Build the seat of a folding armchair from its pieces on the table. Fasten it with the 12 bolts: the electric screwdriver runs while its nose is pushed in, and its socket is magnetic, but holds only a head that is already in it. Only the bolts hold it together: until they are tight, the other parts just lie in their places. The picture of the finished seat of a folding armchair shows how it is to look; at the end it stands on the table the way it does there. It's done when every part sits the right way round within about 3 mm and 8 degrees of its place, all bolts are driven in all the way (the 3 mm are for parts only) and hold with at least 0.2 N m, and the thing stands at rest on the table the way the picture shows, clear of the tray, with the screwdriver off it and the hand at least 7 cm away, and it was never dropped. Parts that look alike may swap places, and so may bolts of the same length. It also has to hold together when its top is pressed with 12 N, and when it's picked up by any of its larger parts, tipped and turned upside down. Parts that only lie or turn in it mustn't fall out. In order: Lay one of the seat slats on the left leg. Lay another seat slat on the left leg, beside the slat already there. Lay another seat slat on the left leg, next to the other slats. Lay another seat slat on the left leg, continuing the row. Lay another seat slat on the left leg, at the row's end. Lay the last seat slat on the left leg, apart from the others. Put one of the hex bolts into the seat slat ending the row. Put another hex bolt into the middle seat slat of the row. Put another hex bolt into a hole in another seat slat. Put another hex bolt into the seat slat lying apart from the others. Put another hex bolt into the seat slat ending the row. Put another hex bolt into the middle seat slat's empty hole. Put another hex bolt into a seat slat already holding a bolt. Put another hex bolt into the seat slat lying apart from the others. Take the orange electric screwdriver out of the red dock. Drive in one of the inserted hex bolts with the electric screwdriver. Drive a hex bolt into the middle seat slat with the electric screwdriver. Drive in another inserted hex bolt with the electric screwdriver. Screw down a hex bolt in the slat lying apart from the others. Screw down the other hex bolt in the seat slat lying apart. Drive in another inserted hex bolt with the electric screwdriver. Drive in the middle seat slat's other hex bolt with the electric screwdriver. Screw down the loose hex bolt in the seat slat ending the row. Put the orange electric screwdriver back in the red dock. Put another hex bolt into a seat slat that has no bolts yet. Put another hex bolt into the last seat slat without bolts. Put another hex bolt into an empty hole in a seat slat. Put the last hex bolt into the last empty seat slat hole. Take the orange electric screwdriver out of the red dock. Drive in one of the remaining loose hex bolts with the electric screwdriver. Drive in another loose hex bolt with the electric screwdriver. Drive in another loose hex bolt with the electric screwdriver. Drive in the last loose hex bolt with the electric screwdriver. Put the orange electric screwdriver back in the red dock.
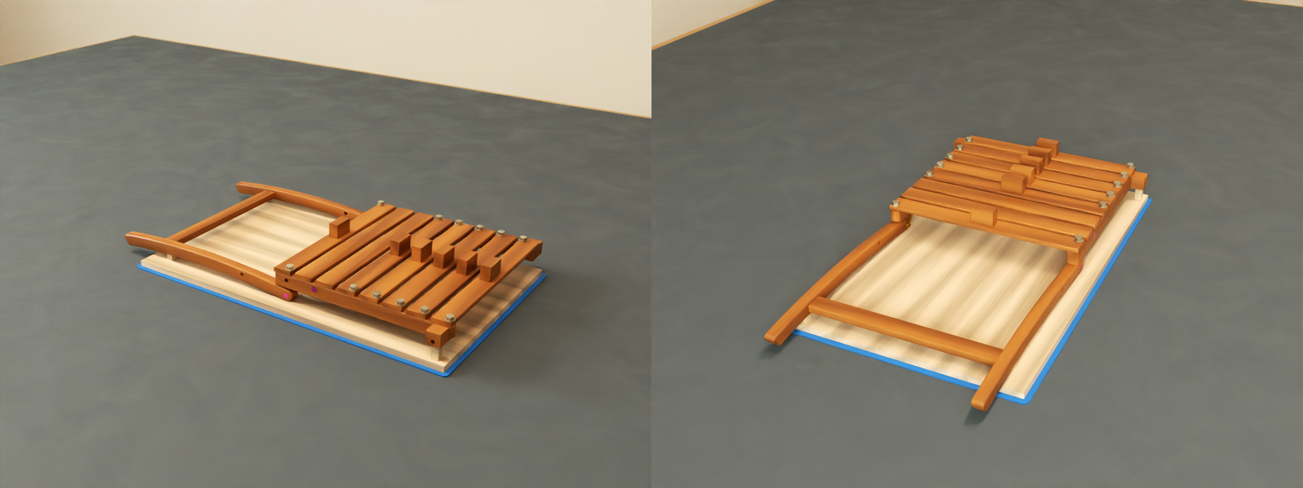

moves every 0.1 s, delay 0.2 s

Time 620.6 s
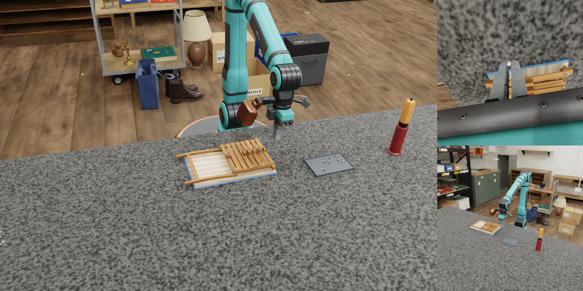C536 R555701535498600499520499402006

R488497510499534490500
R488496510498533491500
R487496509497533491500
R487497509496534492500
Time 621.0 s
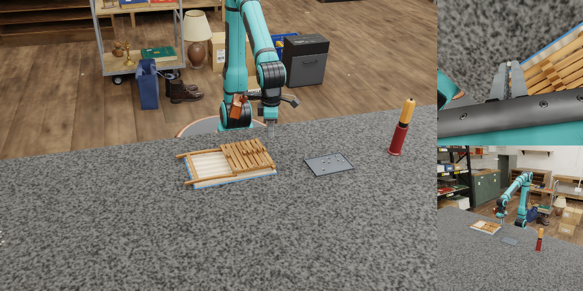C536 R551700538509600497481499402006

R487497508495534492500
R486496508494534492500
R485495507493534493500
R484496507492534494500
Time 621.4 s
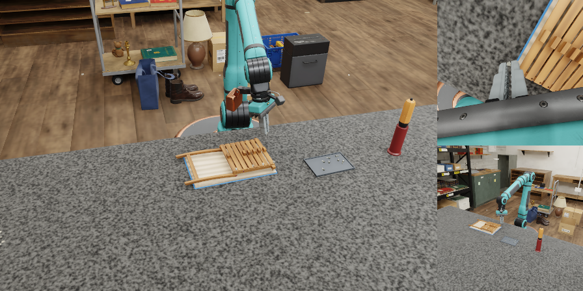C536 R545700542517597485436499423006

R484497507492534495500
R486504507493529496500
R490514505495520498500
R495517503497511499500
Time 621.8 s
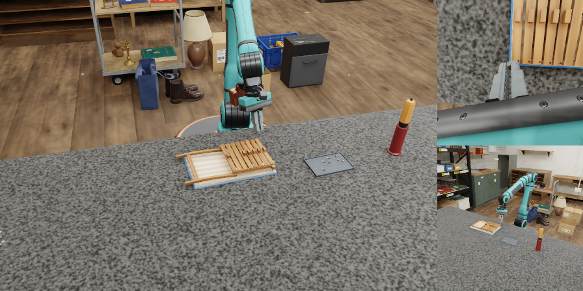C536 R540699544515594470411499454006

R497511502
R499503501
hold
hold
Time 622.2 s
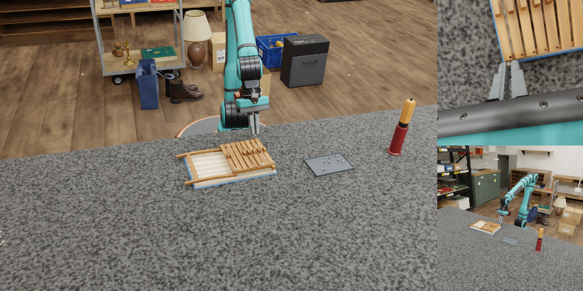C536 R538704545510592463404499472006

hold
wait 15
R499500499
R499500496
R500501494
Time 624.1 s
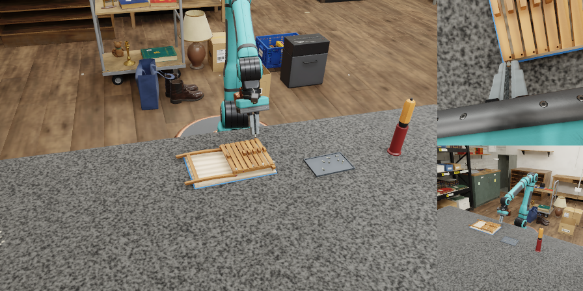C536 R538704545510592463404499472006

R500500496500501500500
hold
hold
hold
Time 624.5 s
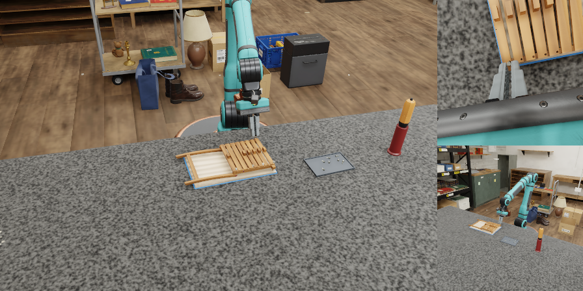C536 R538704543510592463404499473006

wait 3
R500500500
R500502499
R500502498
hold
R500500500
